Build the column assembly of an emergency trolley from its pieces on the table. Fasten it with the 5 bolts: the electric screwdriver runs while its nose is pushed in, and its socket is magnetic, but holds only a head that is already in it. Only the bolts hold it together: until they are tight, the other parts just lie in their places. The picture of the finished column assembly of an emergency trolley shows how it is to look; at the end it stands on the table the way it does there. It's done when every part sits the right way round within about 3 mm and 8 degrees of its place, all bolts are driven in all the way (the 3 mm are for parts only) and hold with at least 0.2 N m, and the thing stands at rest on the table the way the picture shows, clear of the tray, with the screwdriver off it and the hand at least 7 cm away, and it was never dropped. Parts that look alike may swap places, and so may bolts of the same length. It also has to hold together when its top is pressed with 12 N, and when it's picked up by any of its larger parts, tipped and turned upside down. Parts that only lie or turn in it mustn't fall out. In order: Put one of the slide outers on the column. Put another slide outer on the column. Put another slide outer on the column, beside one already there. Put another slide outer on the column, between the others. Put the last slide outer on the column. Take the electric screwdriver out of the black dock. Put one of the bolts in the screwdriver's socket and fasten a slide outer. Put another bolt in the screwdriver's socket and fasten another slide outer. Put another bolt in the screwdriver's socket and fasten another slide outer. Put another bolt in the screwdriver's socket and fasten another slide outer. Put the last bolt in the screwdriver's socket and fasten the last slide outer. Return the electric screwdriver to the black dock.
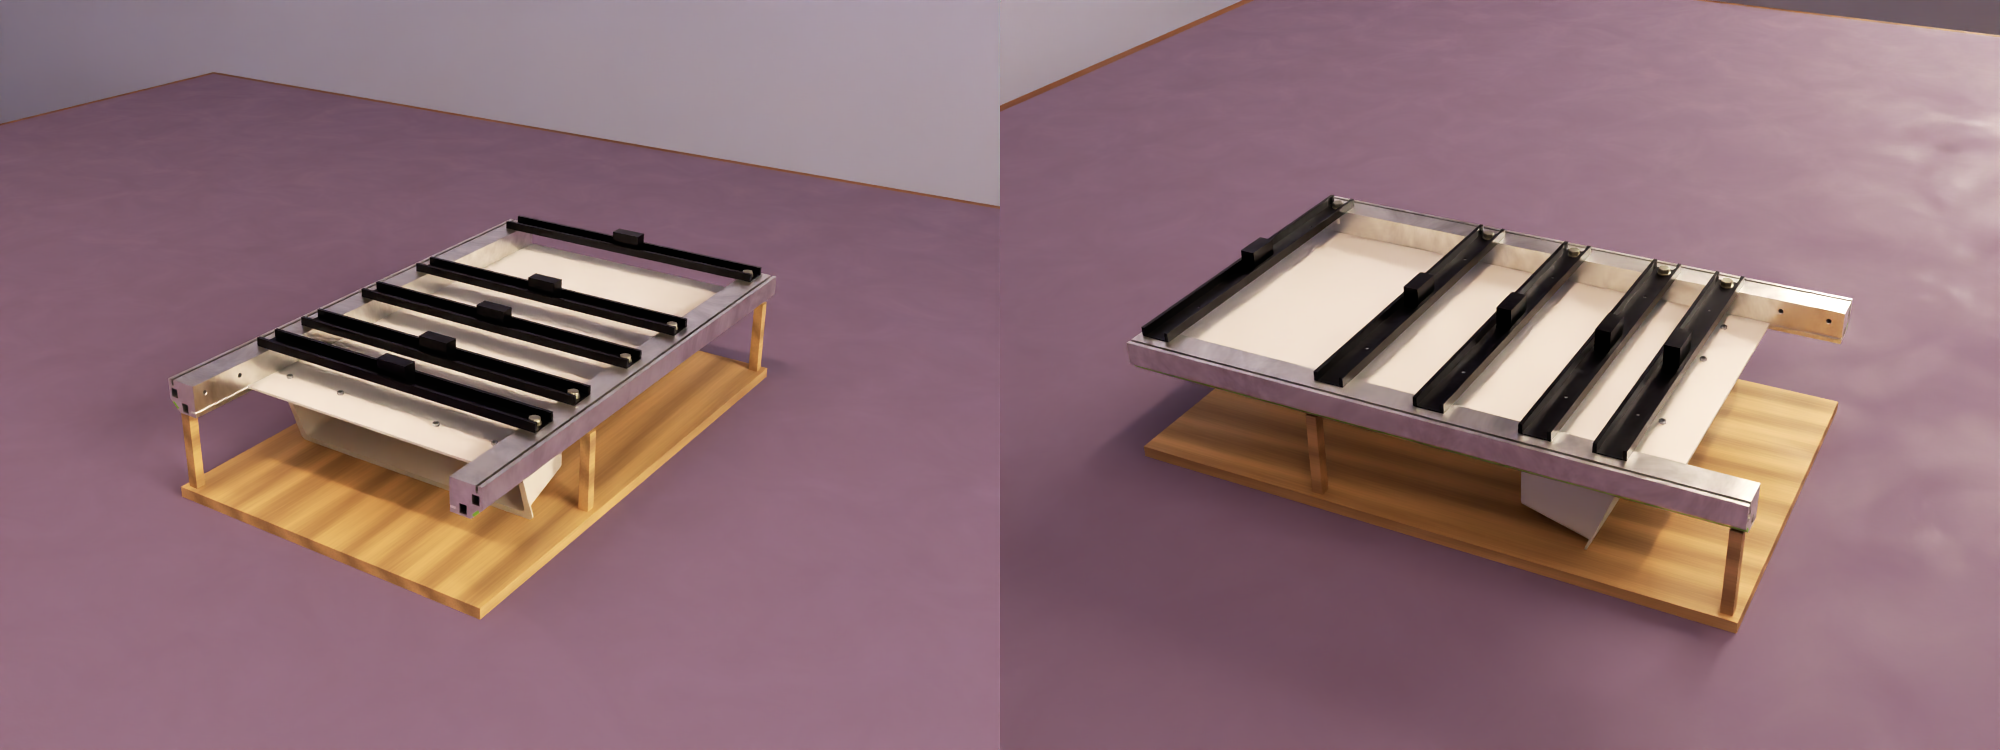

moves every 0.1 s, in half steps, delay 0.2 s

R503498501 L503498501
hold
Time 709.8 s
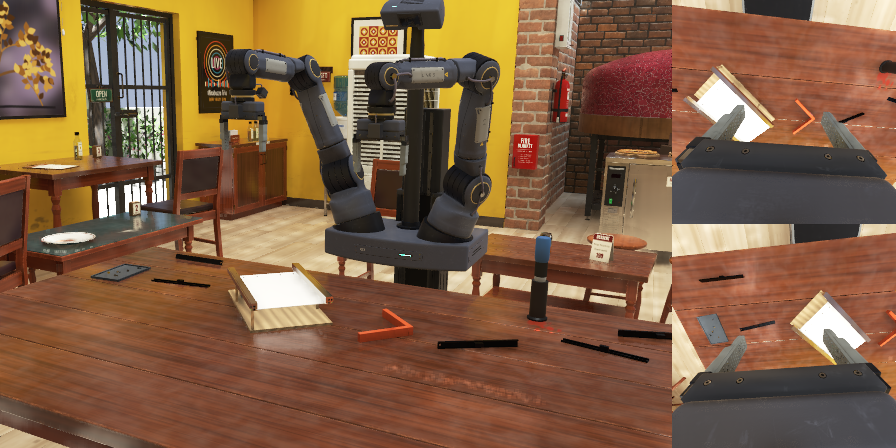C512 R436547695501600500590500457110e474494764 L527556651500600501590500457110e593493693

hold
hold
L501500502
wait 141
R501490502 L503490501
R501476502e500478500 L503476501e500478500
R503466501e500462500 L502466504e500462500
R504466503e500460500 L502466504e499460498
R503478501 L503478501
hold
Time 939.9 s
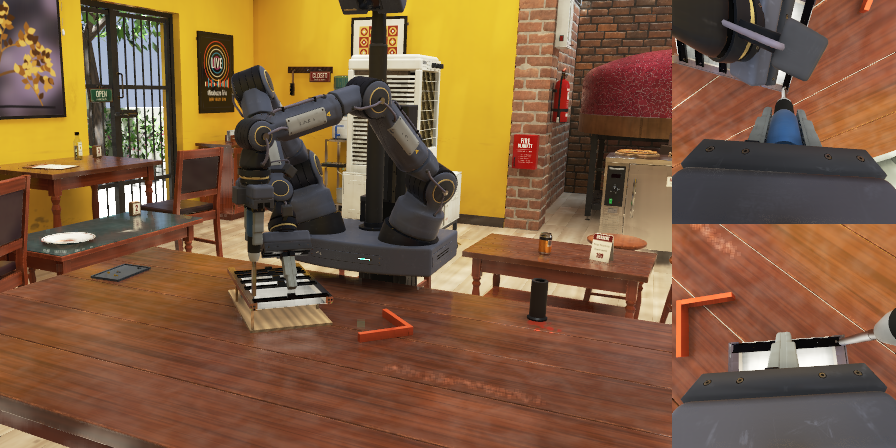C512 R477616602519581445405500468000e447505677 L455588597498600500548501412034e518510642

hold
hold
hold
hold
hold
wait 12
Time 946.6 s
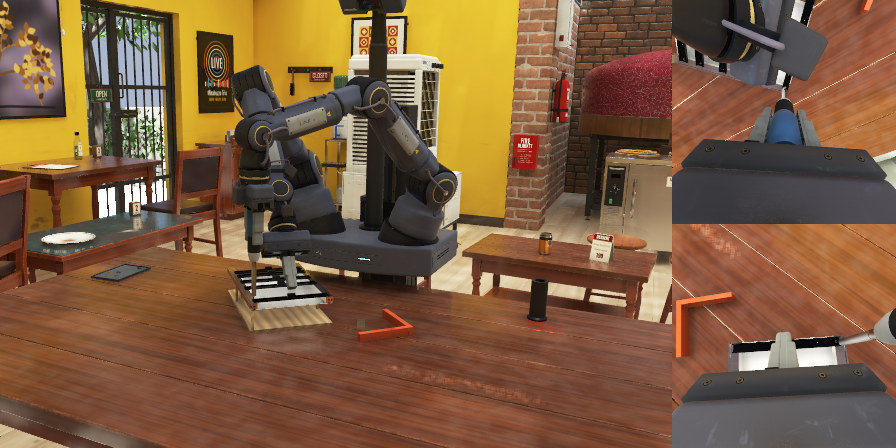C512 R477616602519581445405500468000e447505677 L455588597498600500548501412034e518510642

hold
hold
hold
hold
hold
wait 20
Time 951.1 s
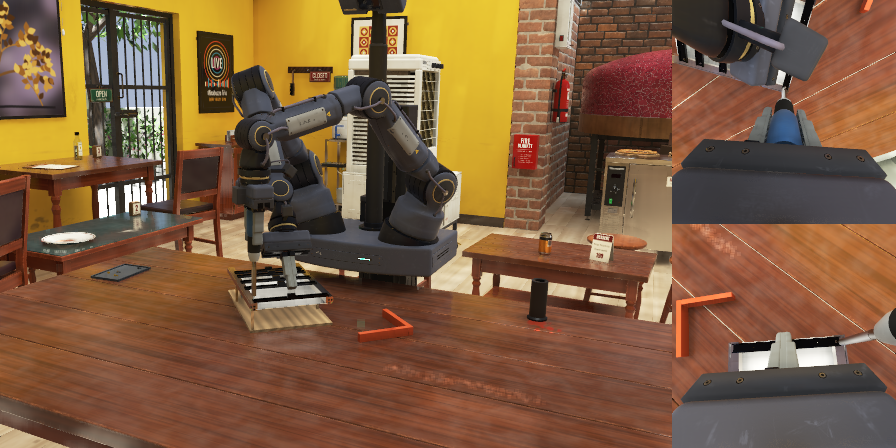C512 R477616602519581445405500468000e447505677 L455588597498600500548501412034e518510642

hold
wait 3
R501498502 L501496502
R501494502 L501492502
R502490504 L501484502
R499484507501498502500 L503472501
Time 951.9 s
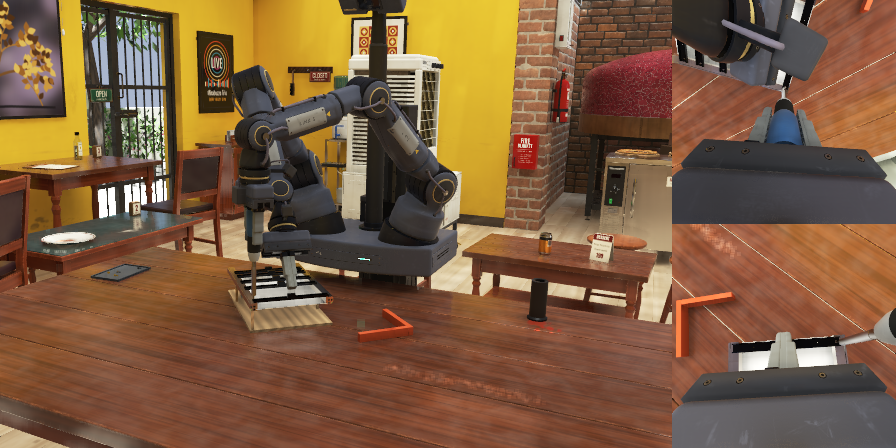C512 R477615602519581445405500468000e447504677 L455588597498600501548501412034e518510642

R494478511501494502500 L504460503
R488476521502488504500 L504446503
R479482530503484507519 L502436504
R471490538505478511500 L499424503
R464496546506472513500 L499414503
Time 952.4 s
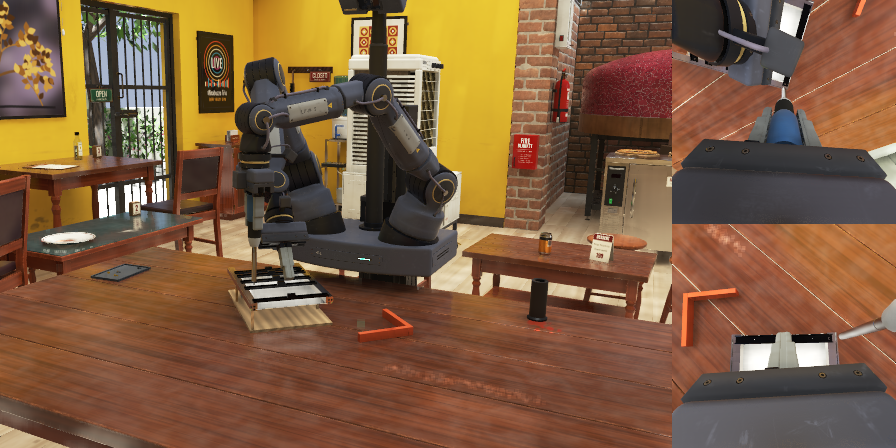C512 R474611606521583448408498460000e455498682 L456577597498600501548501412034e520507643

R461498549506468513500 L498414501
R457500551506468513500 L500416500
R458502548509468514500 L503428501
R458502548509468514500 L504444500
R458502548506468513500 L504464500
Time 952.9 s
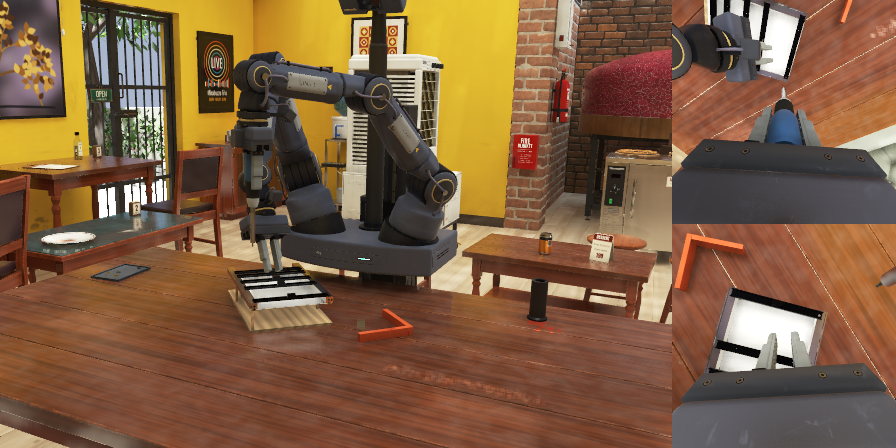C512 R462610619524588459425490435019e455494687 L455555597498600500548501412034e518508644

R457502549506468513500 L504478500
R458502553507470515500
R458502557507468515500
R459500554508468512500
R458498553508470512500
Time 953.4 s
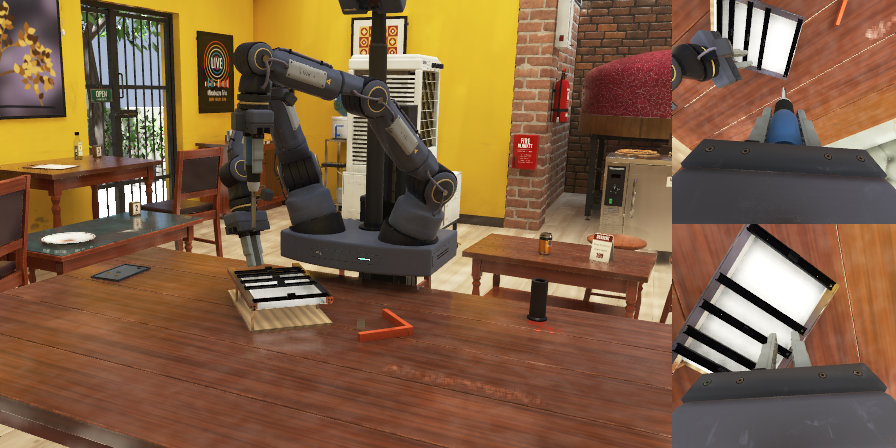C512 R450611633523593472450487415019e452492693 L456550597498600501548501412034e517509643

R458498553507468515500
R458498553507468515500
R457498551507468515500
R455500550509468514500
R455500550508470512500e497498508
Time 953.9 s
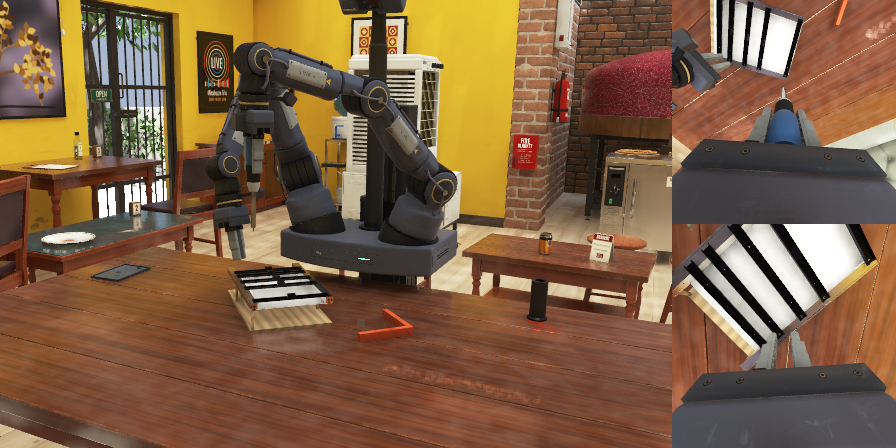C512 R438611647518597484480488403019e449490698 L455550597498600501548501412034e517509643

R454500552506470513500
R456500553507468515500
R455500554507468515500
R459500550506470513500
R462500546506472513500
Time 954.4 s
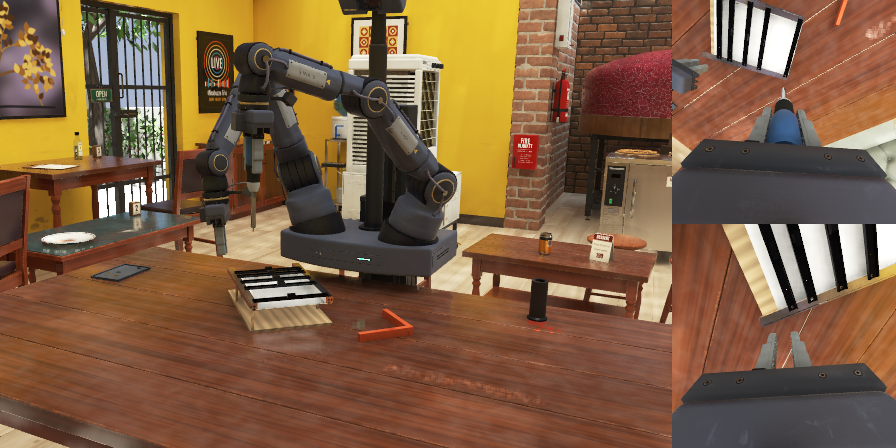C512 R425611661509599494511493401019e447490702 L455550597498600501548501412034e517509643

R469500537505476511500
R476498529504480509500
R483498521505486506500
R492498512
R498498505501498502500
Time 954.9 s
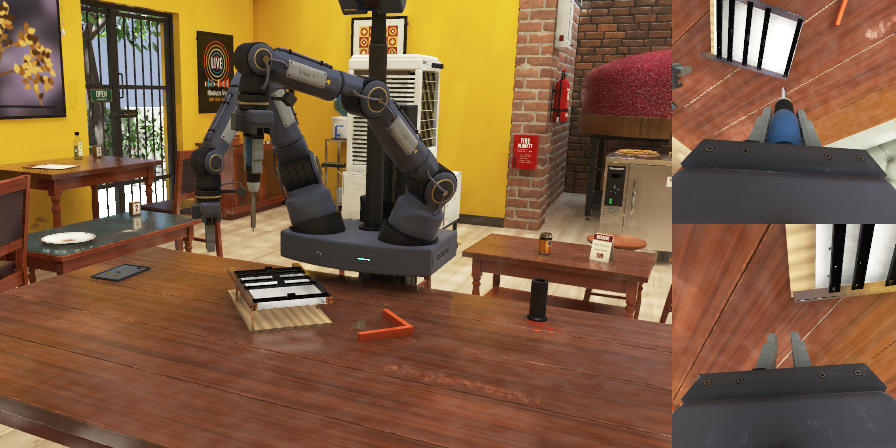C512 R417611670501600499531499405019e446489706 L455550597498600500548501412034e517509643

hold
hold
hold
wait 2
B500507500
B500521500
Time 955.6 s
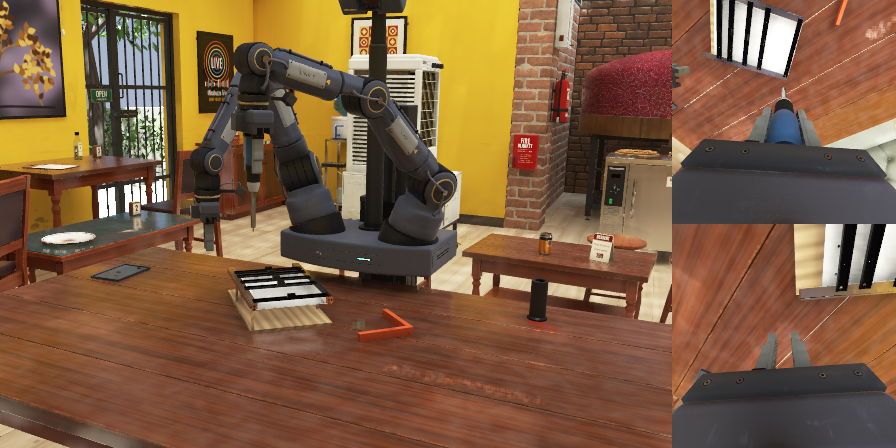C512 R416611671500600500532500405019e446489706 L455550597498600500548501412034e517509643

L508496498500500500500 B500536500
B500547500
B500555500
B499553501
B499549501
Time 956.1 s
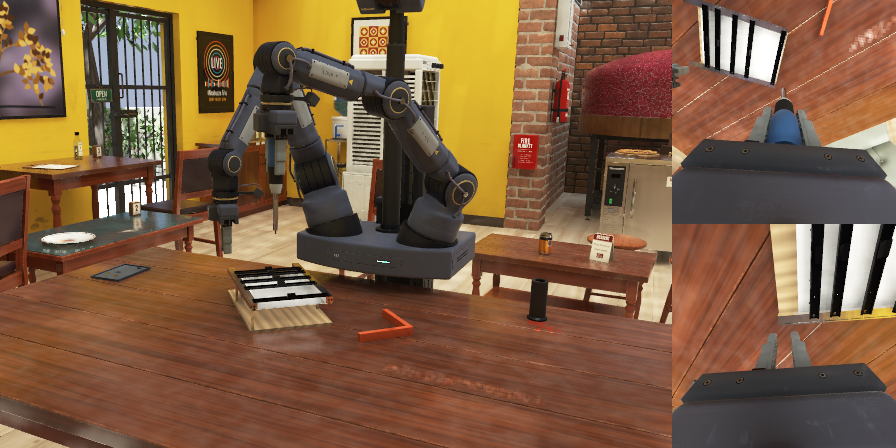C512 R432611663500600500532500405019e459489700 L471549589498600500548501412034e530509637

B500539500
B500525500
R499500503 B500510500
hold
hold
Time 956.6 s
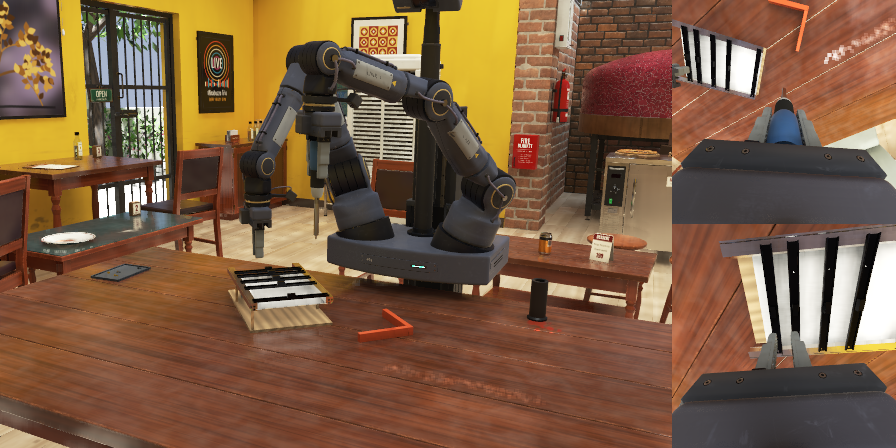C512 R451611654500600500533500405019e480489690 L491550580498600501548502412034e551510627

hold
hold
hold
hold
hold
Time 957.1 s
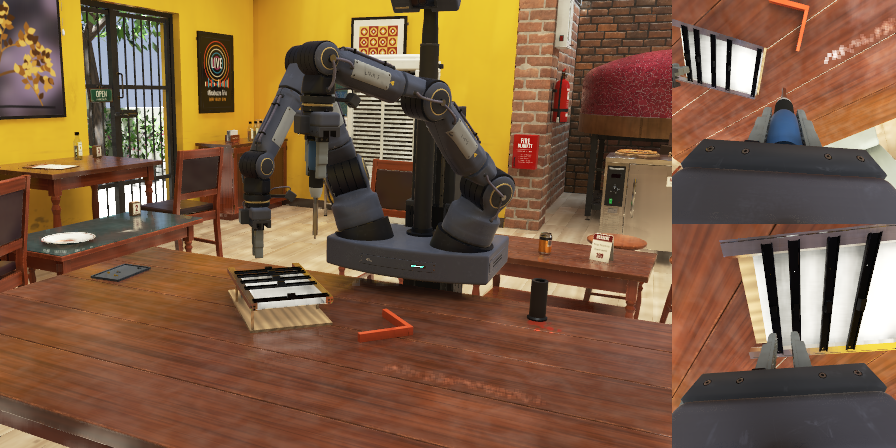C512 R451611655500600500533500405019e480489690 L490549581498600500548501412034e551510627

hold
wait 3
R503504501
R502512504
R498524505
R495534503
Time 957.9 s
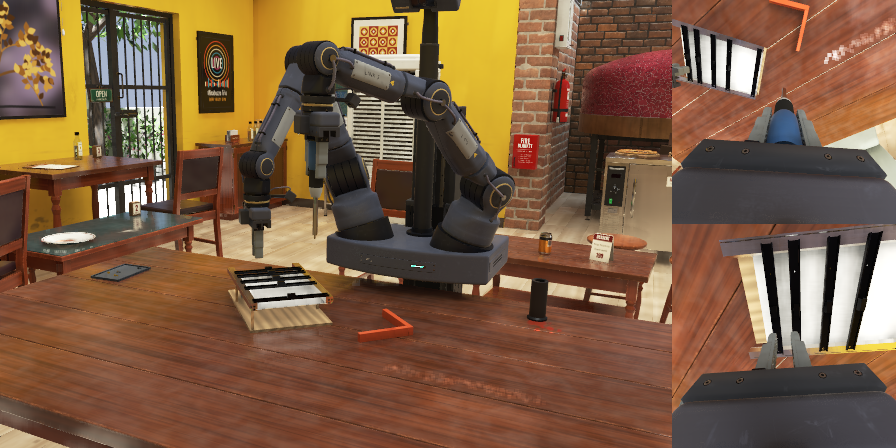C512 R451612655500600500533500405019e480489689 L490549581498600500548501412034e551510627

R495544503
R496550502
R499550503
R502550504
R501564502
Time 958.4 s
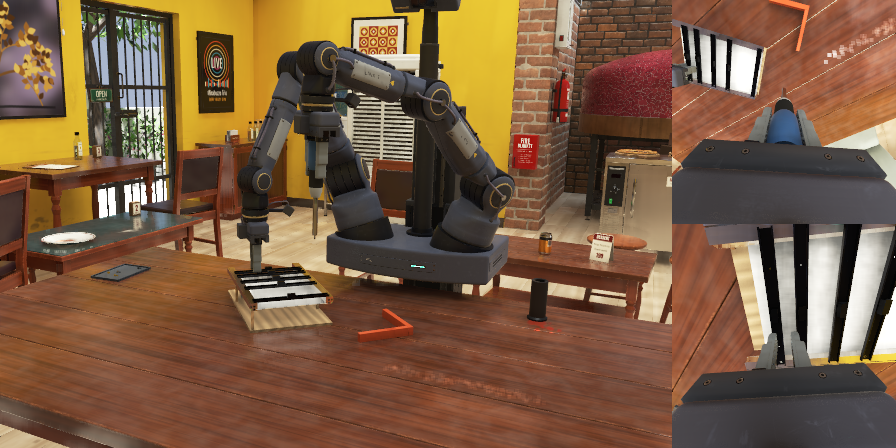C512 R449622655500600500533500405019e475494681 L490549581498600500548501412034e551509627

R497502499500500500500
hold
L502492504
R502506504497500499500
hold
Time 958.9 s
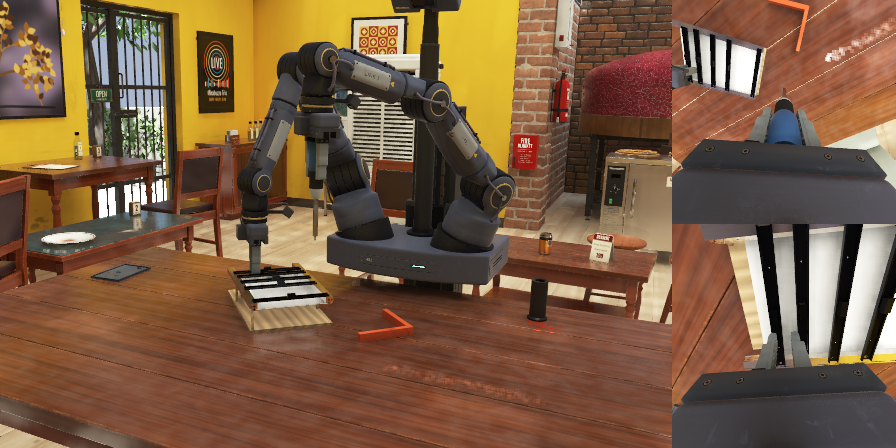C512 R449622655500600501533501405019e476494681 L490550581498600501548501412034e551510627

R502504504
hold
R503500503
hold
R503498501
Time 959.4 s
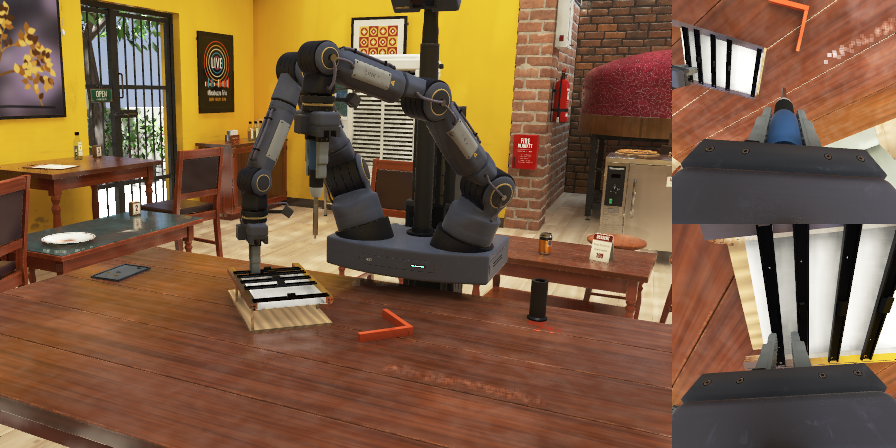C512 R449621655500600500533500405019e475494681 L490549581498600500548501412034e551510627

hold
hold
hold
hold
hold
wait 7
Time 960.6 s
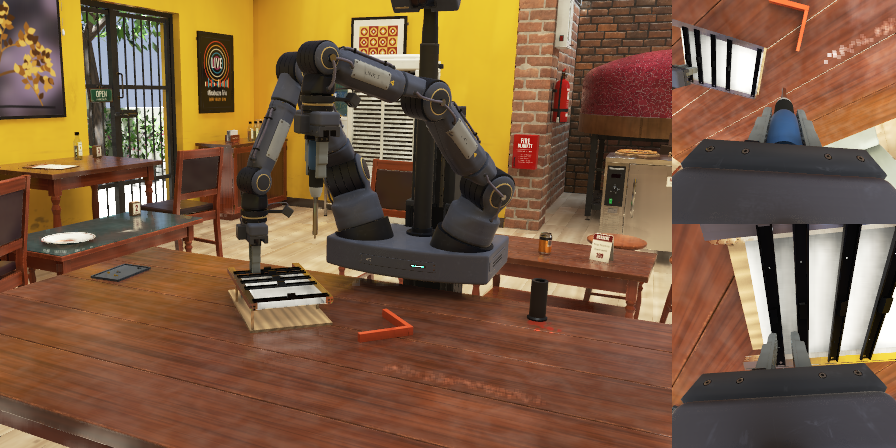C512 R449621655500600500533500405019e475494682 L490549581498600500548501412034e551510627

hold
hold
hold
hold
hold
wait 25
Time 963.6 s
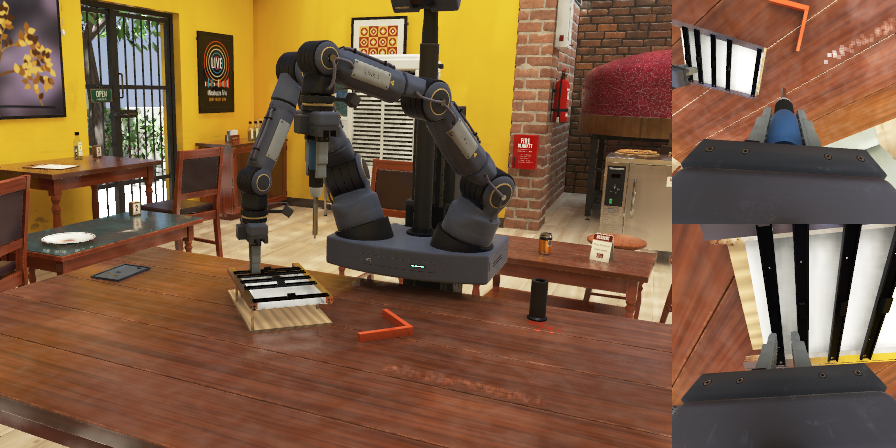C512 R449621655500600500533500405019e475494682 L490549581498600500548501412034e551510627

hold
hold
hold
hold
hold
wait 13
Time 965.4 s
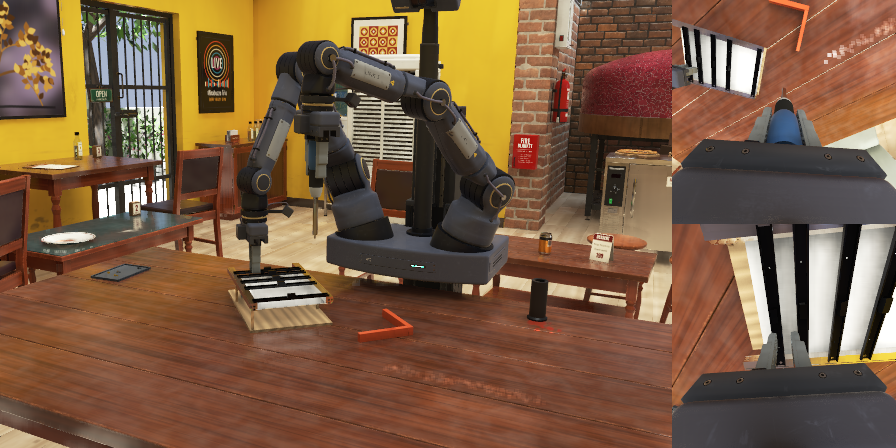C512 R449621655500600500533500405019e475494682 L490549581498600500548501412034e551510627

hold
hold
hold
hold
hold
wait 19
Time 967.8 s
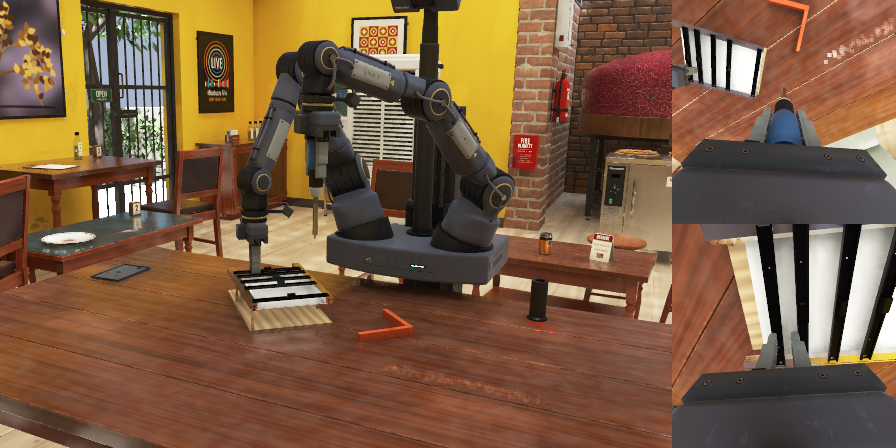C512 R449621655500600500533500405019e475494682 L490549581498600500548501412034e551510627

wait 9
R503496501
R504492500
R505484502
R507480506
R516484510
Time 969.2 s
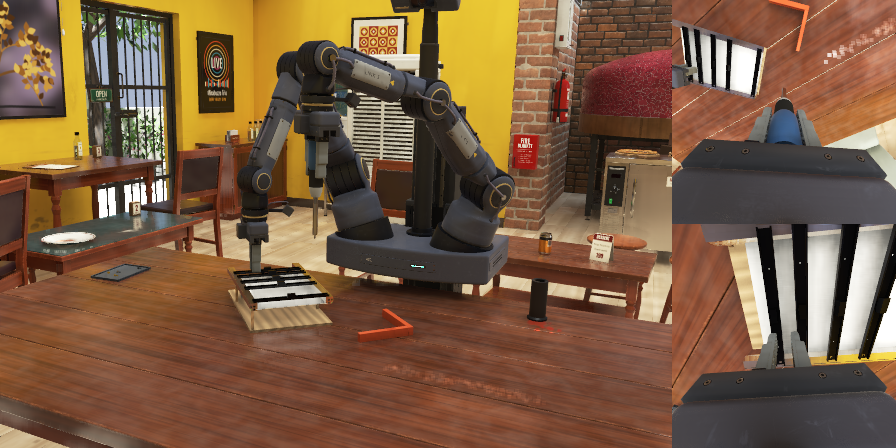C512 R449620655500600500533500406019e476493682 L490549581498600500548501412034e551510627

R522490514
R526494519
R528494518
R525498515
R517504512502502499500
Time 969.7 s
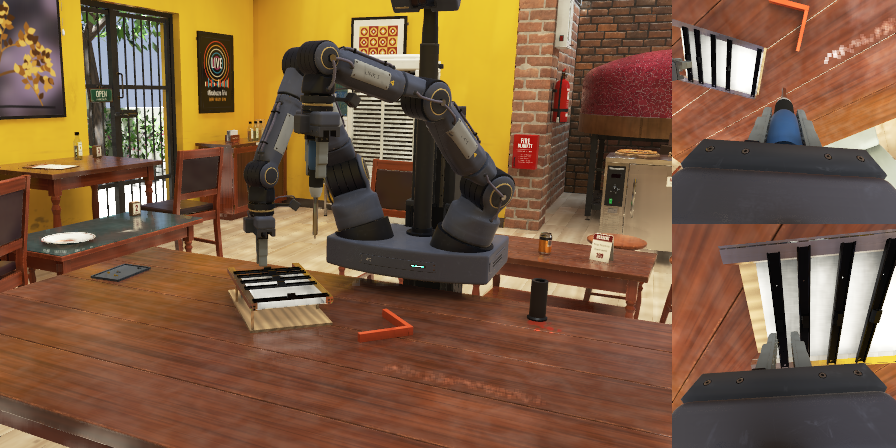C512 R454617658500600500533500405019e479490687 L490549581498600500548501412034e551510627

R510510507
R505514502500500500500
R503512501
R502506499
hold
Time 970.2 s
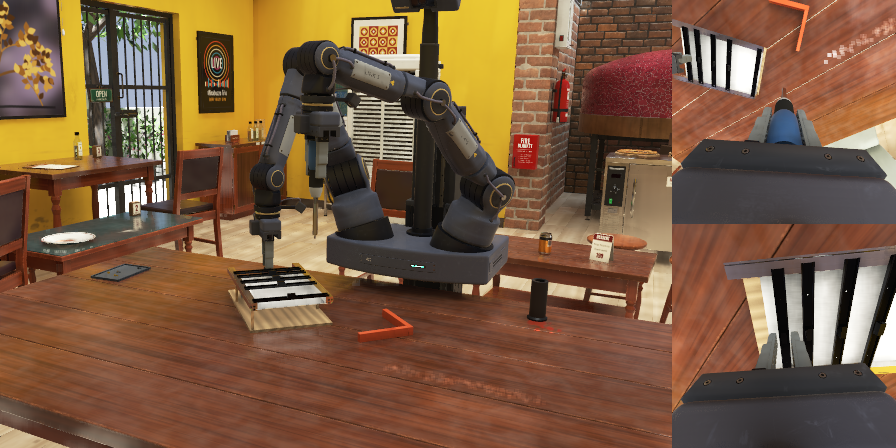C512 R456620660500600500532500405019e479491685 L490549581498600500548501412034e551510627

R503500501
R503498501500500500481
R503498501
hold
hold
hold
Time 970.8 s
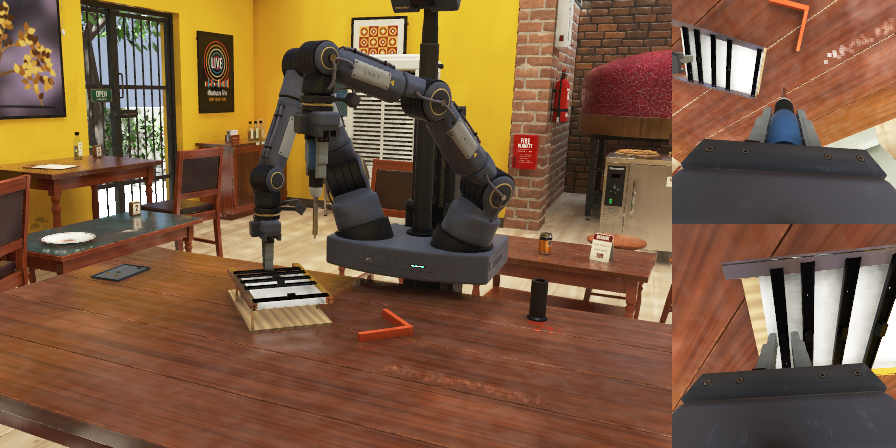C512 R456620660501600500532500405013e479491685 L490549581498600500548501412034e551510627

hold
hold
hold
hold
hold
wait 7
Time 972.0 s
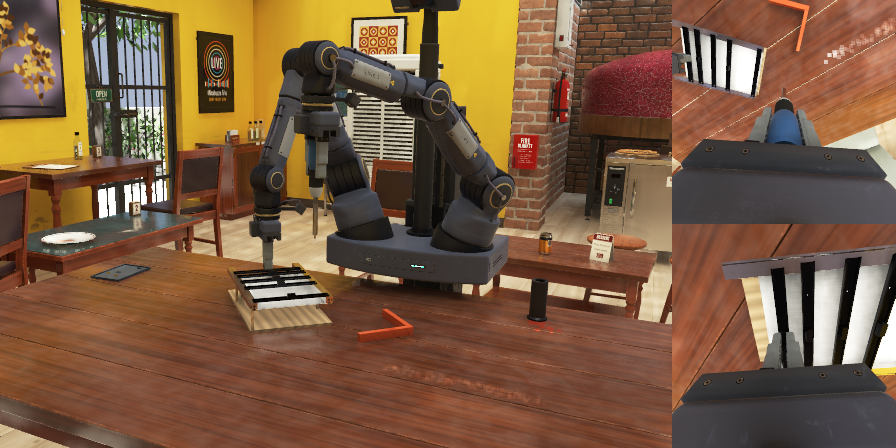C512 R456620660501600500532500405006e479491685 L490549581498600500548501412034e551510627

hold
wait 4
R503496503
hold
R503496503
hold
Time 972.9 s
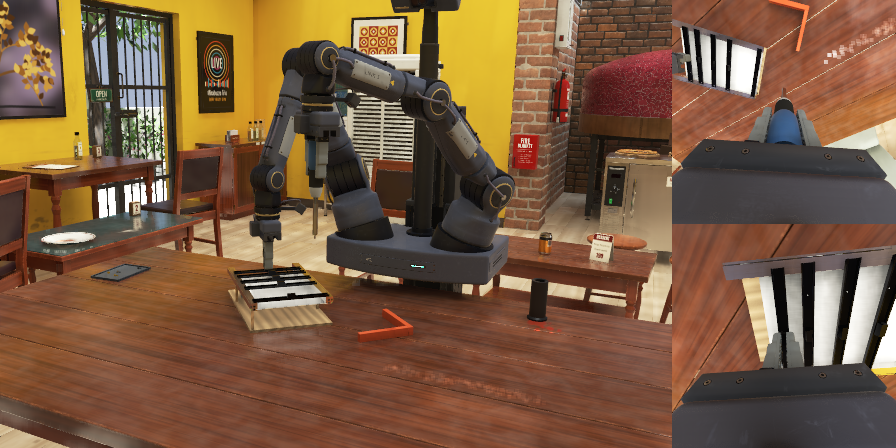C512 R457620660501600500532500405006e479491685 L490549581498600500548501412034e551510627

R503498503500502500500
R503500503
R503502501
hold
hold
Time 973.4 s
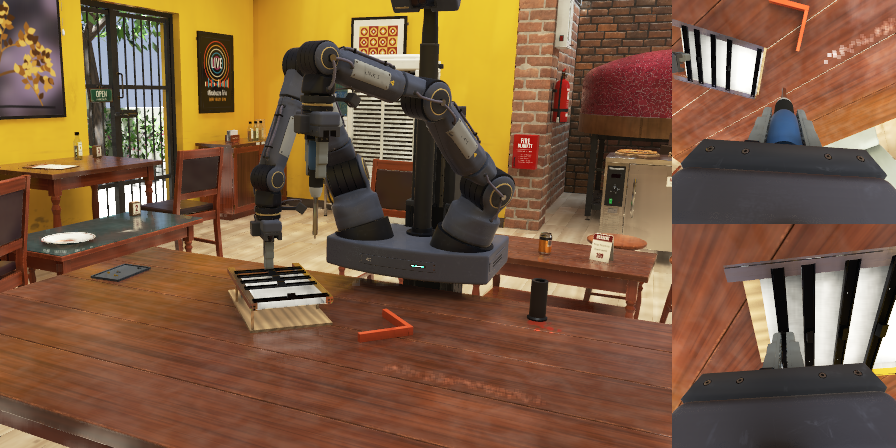C512 R457620660501600500531500405006e479491685 L490549581498600500548501412034e551510627

hold
hold
hold
hold
hold
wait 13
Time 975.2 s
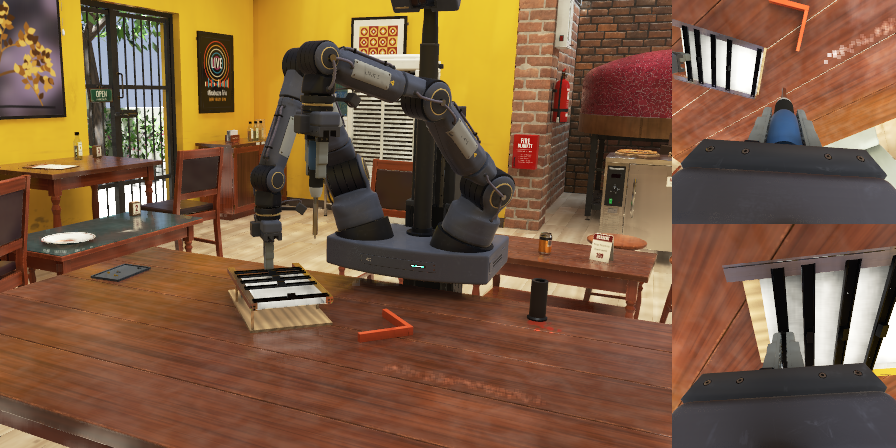C512 R457620660501600500531500405006e479491685 L490549581498600500548501412034e551510627

hold
hold
hold
hold
hold
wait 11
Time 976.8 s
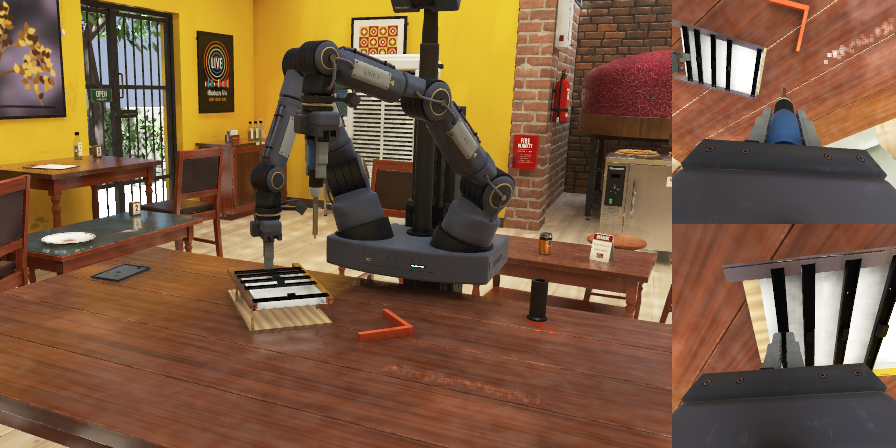C512 R457620660501600500531500405006e479491685 L490549581498600500548501412034e551510627

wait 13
R503498501500500500514
R503498501500500500512
hold
hold
hold
hold
R501496502
R501492502
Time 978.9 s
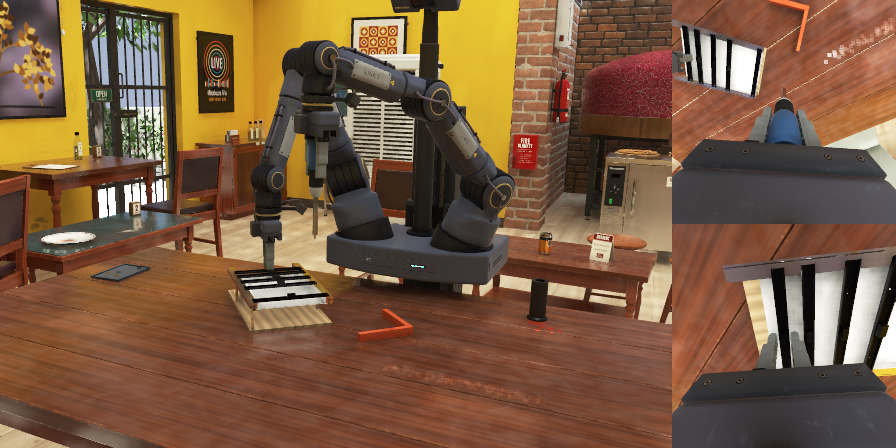C512 R457620660501600500531500405018e479491685 L490549581498600500548501412034e551510627

R503488501
R504484498
R505484491
R508488483500498500500
R511496477
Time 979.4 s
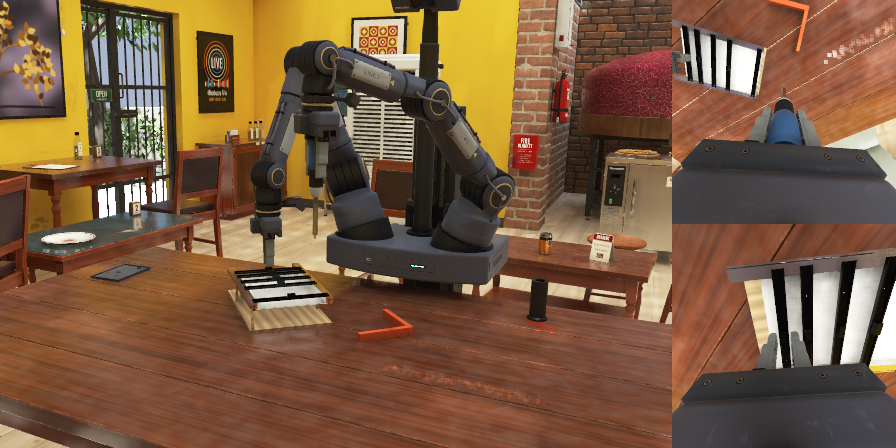C512 R457617659501600500531500405018e481489687 L490549581498600500548501412034e551510627

R512500470500498500500
R511500471498498501500
R510504480498498501500
R508508488
R505512496
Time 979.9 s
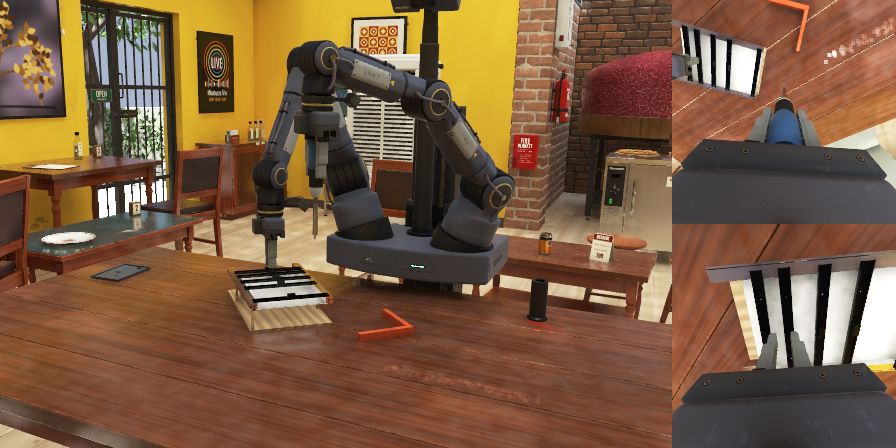C512 R460618652501600500533500406018e482490683 L490549581498600500548501412034e551510627

R503512501
R501510502
R502506499
hold
hold
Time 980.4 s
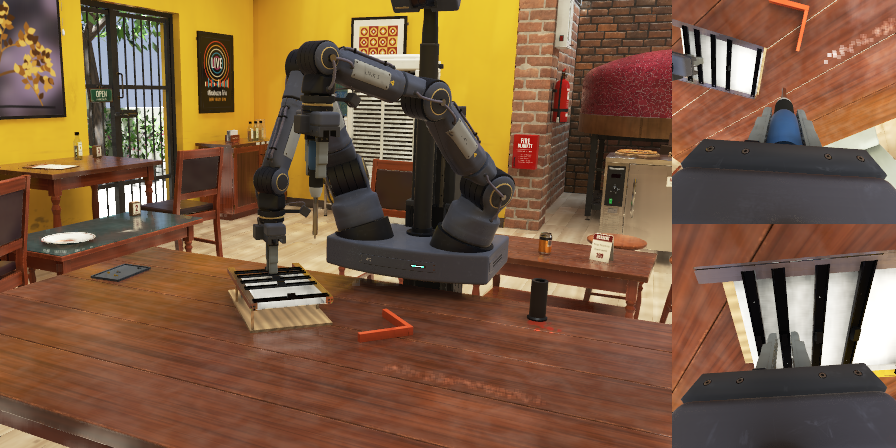C512 R460621652501600500533499406018e481492680 L490549581498600500548501412034e551510627

R501498502500500500481
hold
hold
hold
hold
hold
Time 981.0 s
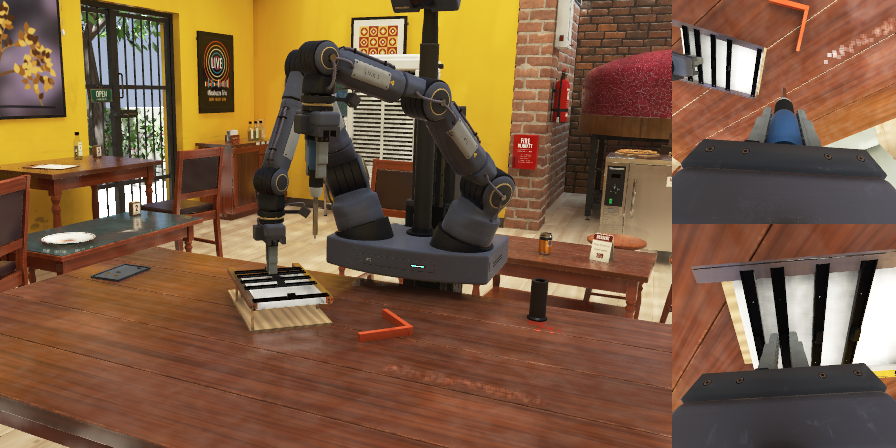C512 R460621651501600500533499406008e481492680 L490549581498600500548501412034e551510627

hold
hold
hold
hold
hold
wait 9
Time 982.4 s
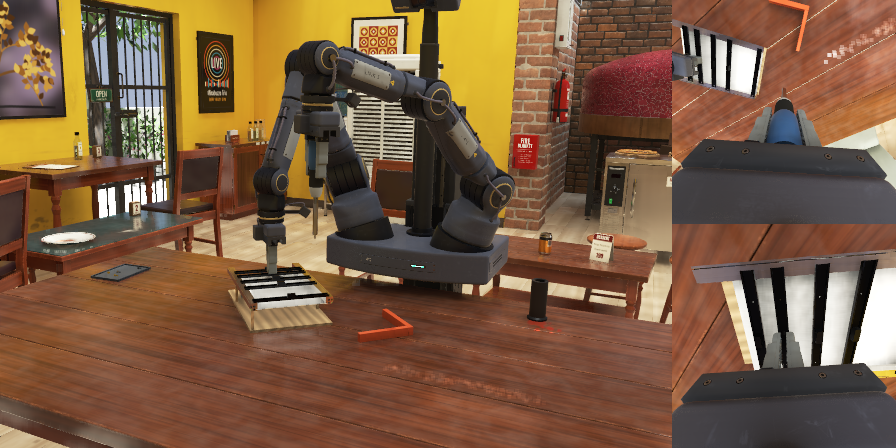C512 R460621651501600500533499406006e481492680 L490549581498600500548501412034e551510627

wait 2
R502496504
R502496504500502500500
R500496504500504500500
R499498503
R501500502
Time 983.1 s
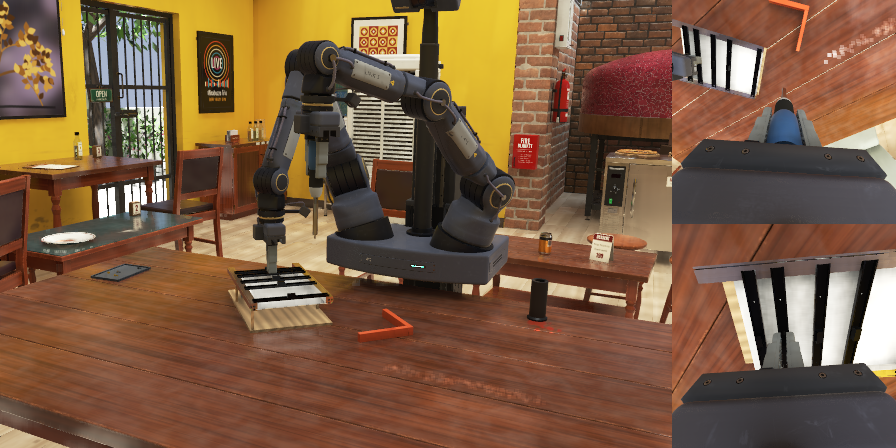C512 R460621652501600500533499405006e481492680 L490549581498600500548501412034e551510627

R503502501
R503500501
hold
hold
hold
hold
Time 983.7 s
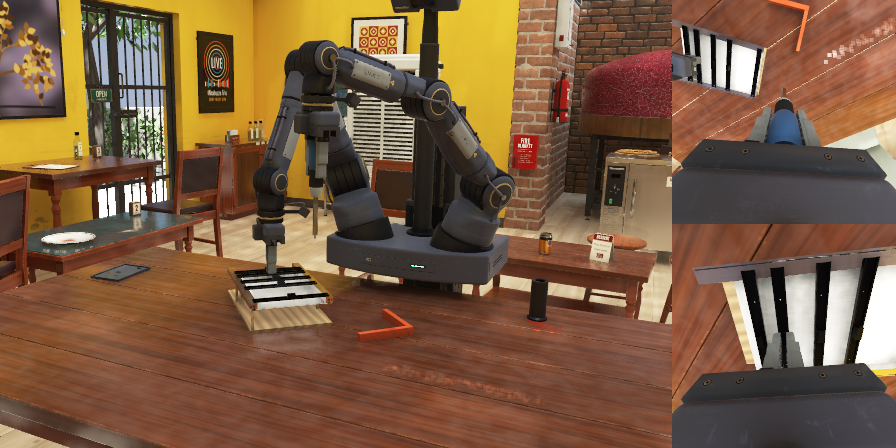C512 R460621652501600500532499405006e481492680 L490549581498600500548501412034e551510627

hold
hold
hold
hold
hold
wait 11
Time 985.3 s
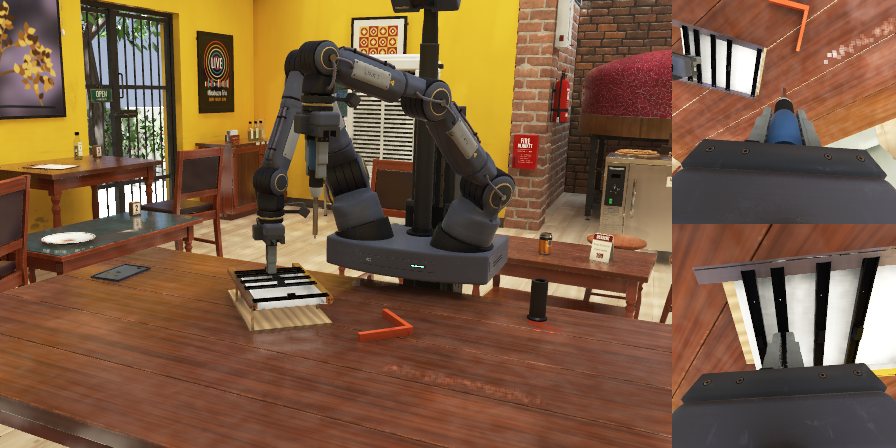C512 R460621652501600500532499405006e481492680 L490549581498600500548501412034e551510627

hold
hold
hold
hold
hold
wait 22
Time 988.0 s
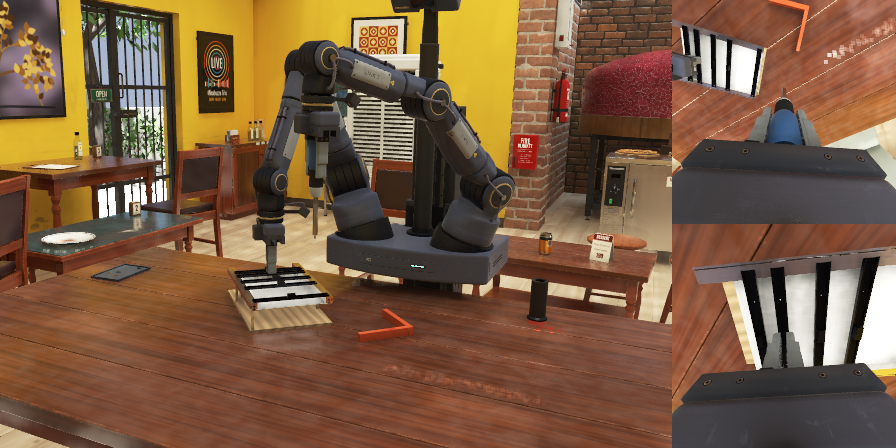C512 R460621652501600500532499405006e481492680 L490549581498600500548501412034e551510627

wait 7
R503498501500500500514
R503498501500500500507
hold
hold
hold
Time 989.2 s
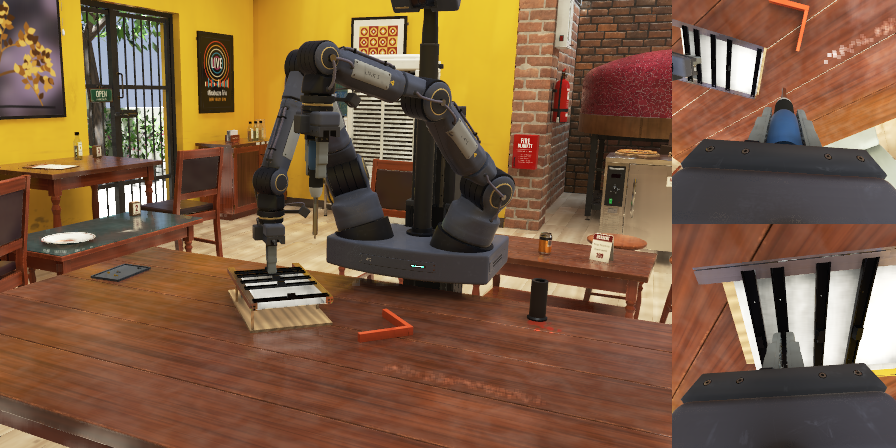C512 R460621652501600500532500405009e481492680 L490549581498600500548501412034e551510627

hold
hold
L505502502500502500500
R501494502 L507508501500506500500
R501484502 L511518499500512500500
R503474501 L514528498498518501500
